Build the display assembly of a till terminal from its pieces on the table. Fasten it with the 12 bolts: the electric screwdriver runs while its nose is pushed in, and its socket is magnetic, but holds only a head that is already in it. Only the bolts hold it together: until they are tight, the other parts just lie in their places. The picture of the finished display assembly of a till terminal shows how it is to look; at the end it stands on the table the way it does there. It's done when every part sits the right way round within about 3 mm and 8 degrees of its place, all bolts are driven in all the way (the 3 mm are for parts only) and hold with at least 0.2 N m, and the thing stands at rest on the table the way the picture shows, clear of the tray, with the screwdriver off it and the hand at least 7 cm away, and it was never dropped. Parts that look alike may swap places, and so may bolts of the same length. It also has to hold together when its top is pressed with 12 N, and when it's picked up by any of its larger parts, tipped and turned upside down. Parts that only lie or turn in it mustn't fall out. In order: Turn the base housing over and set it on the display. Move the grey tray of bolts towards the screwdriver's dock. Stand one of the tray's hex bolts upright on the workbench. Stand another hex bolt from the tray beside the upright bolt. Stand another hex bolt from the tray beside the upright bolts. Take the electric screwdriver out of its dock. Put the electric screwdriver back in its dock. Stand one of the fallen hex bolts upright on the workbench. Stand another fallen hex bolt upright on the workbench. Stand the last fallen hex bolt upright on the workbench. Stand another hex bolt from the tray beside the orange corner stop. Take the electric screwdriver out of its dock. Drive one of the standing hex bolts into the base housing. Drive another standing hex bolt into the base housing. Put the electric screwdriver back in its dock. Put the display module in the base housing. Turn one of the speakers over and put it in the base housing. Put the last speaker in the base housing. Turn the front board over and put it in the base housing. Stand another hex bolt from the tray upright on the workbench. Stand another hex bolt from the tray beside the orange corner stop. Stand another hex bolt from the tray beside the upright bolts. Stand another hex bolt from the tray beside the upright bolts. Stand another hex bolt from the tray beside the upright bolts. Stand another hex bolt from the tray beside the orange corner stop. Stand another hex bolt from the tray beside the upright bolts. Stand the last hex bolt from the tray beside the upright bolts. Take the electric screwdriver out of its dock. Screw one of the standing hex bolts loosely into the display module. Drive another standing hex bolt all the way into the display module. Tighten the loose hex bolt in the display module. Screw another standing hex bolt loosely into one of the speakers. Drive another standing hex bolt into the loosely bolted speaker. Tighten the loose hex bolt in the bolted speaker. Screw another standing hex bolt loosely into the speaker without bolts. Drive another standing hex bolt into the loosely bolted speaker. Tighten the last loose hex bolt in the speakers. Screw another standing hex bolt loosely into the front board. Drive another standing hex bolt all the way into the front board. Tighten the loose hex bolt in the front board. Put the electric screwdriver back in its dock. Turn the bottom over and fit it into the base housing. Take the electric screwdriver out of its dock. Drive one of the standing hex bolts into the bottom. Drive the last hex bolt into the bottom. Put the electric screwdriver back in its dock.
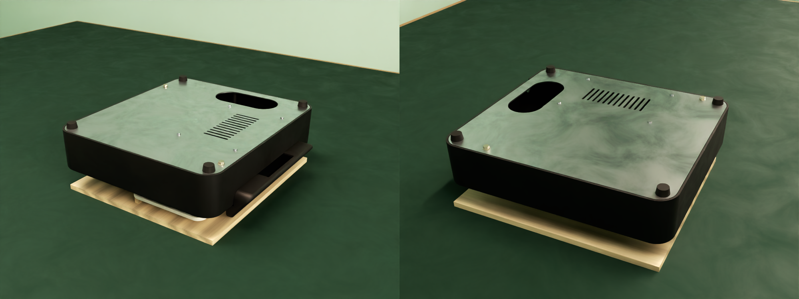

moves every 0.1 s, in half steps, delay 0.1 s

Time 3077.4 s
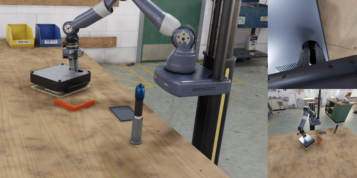C520 R433652721512599488555504584013e491541718

hold
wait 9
R502496500
R502492500
R500484502
R500478502
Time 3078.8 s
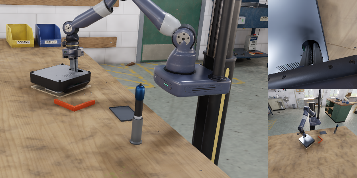C520 R433651721512599488555504584008e491540718

R498470502
R498458502
R498446502
R498436502
R498428504
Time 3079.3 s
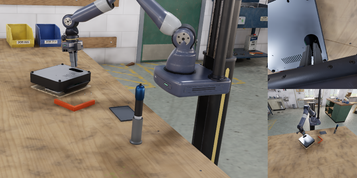C520 R432642721512599488555504584008e494536717

R498422504
R500424504
R500430502
R502446498
R502462496
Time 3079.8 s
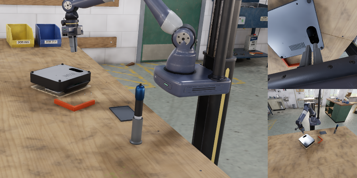C520 R431622722512599488555504583008e500528717

R502478498
hold
hold
hold
hold
hold
